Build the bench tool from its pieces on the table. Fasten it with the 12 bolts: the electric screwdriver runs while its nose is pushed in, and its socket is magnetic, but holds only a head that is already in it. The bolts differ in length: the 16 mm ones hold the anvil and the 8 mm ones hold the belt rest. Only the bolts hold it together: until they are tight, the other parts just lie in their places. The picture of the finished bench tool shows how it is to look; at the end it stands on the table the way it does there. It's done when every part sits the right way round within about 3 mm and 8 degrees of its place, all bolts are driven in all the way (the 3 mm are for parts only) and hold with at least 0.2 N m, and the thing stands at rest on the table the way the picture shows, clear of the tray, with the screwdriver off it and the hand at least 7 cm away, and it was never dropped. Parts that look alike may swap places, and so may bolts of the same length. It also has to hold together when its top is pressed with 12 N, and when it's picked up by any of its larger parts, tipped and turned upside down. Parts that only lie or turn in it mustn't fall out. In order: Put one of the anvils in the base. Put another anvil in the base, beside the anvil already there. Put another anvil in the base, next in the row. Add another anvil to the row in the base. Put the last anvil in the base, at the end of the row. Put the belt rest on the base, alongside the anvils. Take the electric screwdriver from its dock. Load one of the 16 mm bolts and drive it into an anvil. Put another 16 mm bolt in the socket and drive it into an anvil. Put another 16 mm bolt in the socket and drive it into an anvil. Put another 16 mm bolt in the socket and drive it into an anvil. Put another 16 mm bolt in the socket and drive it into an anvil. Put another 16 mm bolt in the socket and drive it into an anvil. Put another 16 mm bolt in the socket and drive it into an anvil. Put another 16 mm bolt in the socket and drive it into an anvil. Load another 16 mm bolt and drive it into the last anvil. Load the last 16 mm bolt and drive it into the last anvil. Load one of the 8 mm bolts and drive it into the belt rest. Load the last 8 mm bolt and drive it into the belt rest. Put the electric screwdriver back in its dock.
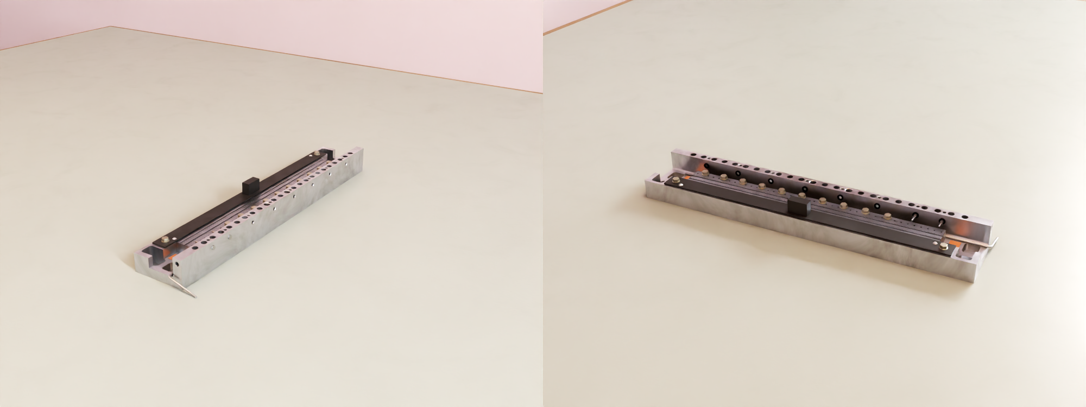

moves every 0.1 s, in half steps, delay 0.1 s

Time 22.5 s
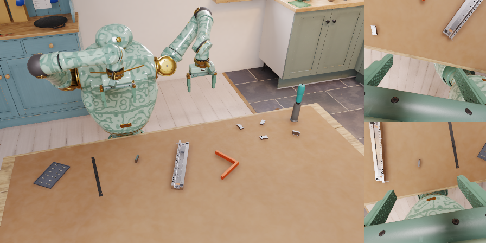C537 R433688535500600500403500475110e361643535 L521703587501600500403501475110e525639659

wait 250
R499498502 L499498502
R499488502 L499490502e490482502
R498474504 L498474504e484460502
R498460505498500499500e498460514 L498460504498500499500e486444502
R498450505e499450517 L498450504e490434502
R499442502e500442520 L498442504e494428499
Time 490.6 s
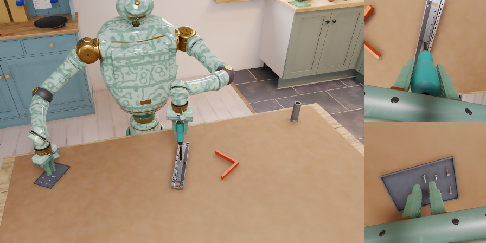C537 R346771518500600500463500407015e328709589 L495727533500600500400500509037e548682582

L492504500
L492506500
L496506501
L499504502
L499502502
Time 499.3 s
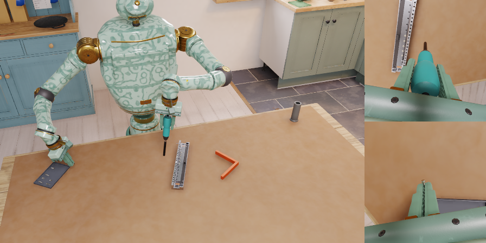C537 R371766527532594508488512401002e329712592 L477722538485599496402486510037e544683580

R596494536499478458500 L390486533492500531500
R595492533496480460500e534540519 L388484532492500531500
R595492531494480459500 L390486531492500529500
R601494531492480459500 L407498523496500524500
R598496530492482461500e554542516 L430510513495500517500
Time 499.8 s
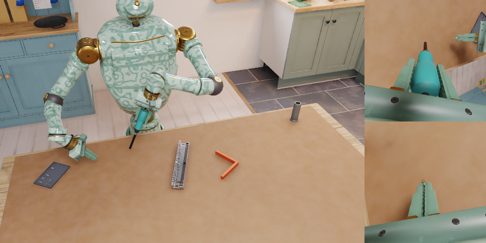C537 R397765537562577516514510401002e338722596 L448719547459591489409460512037e533694579

R575498522494488469500 L462516504497500510500
R549498517495492480500 L484514500
R524498511 L494508498
hold
R500500500501500498500
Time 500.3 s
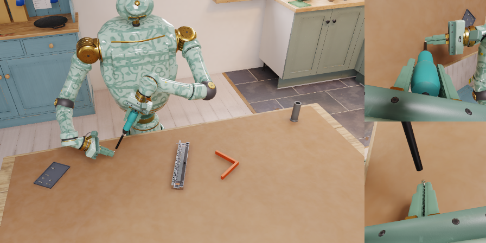C537 R414764542576561520526500403002e347729599 L437722548452587487412454513037e527700579

R500500500
hold
hold
hold
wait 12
L497502503e495512505
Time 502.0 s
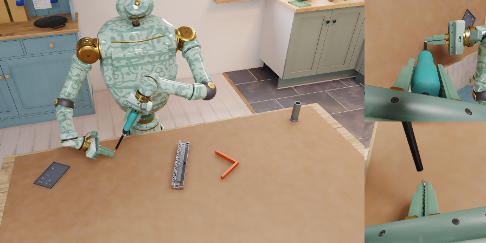C537 R414765542577561520526500403002e347729599 L437722548452587487412454513037e527700579

L491508504
L489510501
L490510499
R500498500 L494508498
L497506497
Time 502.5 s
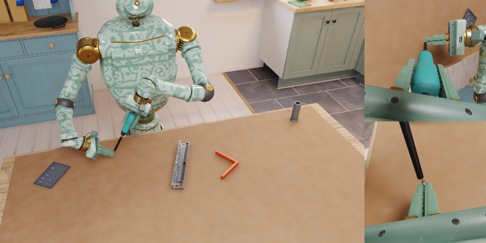C537 R414765542577561520526500403002e347729599 L435725548452587487412454513037e525703580

L498504499
L498504499
L496506501
L496508501
L494508500
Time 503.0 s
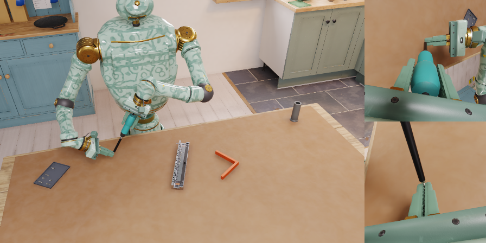C537 R414765542576561520526500403002e347729599 L435727548452587487412454513037e524704580

L494510498
hold
L498506501
L499504502
hold
